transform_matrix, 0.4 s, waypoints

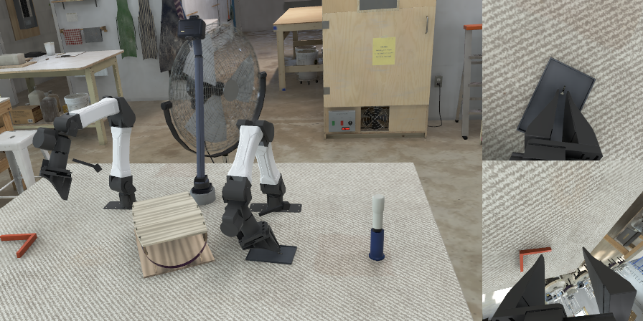R 351 -375 186, 51 -13 -85, 74 58 35, 69. L 377 346 28, -7 39 -92, 99 15 -1, 14. Camera 1657 535 852, -91 -20 -37, -18 98 -8
right matrix: -0.449 0.737 0.505 0.351 0.804 0.580 -0.133 -0.375 -0.391 0.346 -0.853 0.186; gripper: 0.069
left matrix: -0.134 0.989 -0.068 0.377 0.907 0.150 0.394 0.346 0.400 -0.008 -0.916 0.028; gripper: 0.014

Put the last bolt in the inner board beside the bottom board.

right matrix: -0.448 0.737 0.506 0.351 0.804 0.580 -0.133 -0.375 -0.391 0.347 -0.852 0.186
left matrix: -0.077 0.996 -0.042 0.378 0.912 0.087 0.402 0.347 0.404 -0.007 -0.915 0.026
